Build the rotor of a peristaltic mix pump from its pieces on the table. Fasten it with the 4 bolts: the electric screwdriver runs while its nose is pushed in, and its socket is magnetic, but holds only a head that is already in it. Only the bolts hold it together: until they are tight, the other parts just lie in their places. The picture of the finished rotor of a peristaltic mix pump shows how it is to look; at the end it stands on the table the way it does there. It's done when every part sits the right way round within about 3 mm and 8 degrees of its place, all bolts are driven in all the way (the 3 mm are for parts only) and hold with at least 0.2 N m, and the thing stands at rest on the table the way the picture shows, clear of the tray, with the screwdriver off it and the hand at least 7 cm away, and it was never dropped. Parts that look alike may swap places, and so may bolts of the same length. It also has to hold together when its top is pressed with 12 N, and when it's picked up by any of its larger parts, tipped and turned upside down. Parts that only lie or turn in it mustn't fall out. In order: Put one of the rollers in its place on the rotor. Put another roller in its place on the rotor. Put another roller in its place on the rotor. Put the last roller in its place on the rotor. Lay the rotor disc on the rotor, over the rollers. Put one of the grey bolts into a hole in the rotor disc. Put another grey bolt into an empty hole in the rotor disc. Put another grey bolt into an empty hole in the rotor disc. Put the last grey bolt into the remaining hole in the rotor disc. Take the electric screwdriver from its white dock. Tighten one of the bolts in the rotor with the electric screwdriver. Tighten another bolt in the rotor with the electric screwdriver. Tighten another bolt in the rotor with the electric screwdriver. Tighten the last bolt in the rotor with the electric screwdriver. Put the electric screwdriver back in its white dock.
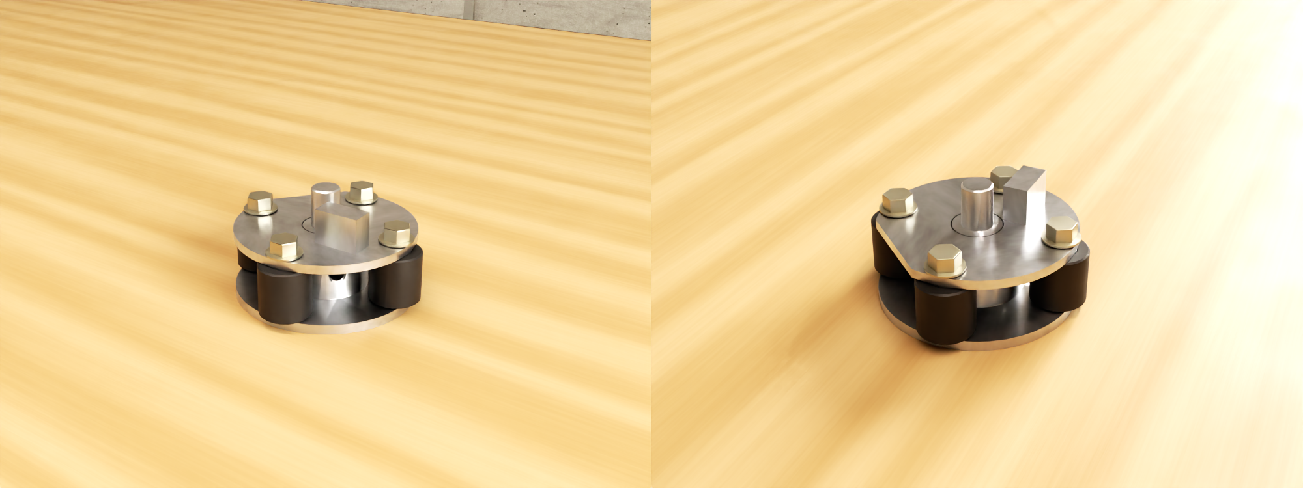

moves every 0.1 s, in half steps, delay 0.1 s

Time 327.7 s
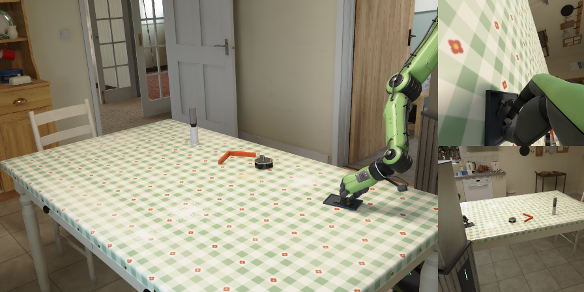C519 R600668594488579560402500481004t515533623i516561624m507544567r490542560e651582624

Rt500501500
hold
Rt500500501m500500501
Ri500501501r500499501
Rt500499500m500500502r500499502
Rt500498500i500501500m500500502
Rt500496500i500502500m500500502r500499505
Rm500500502
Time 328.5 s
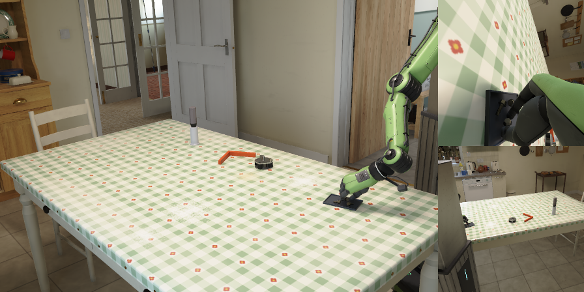C519 R600668594488579560402500481005t515532624i516562625m507543569r490541561e651582624

Ri499502501m500500502
Rm500500502
Rm499500502
Rm499500502
Rm500500502
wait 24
R500500500503504500500
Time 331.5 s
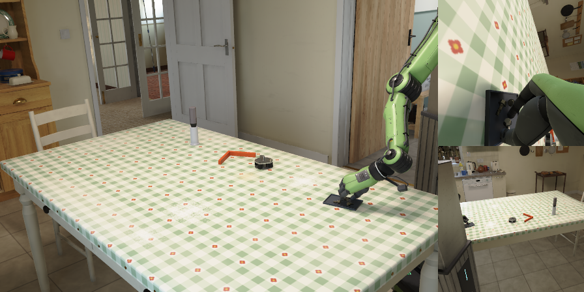C519 R600668594488579560402500481010t515529624i515565626m507543574r490540566e651582624

R501498501506512500500
R503498500504514501500
R504496498
R506494500503502500500
R506494500
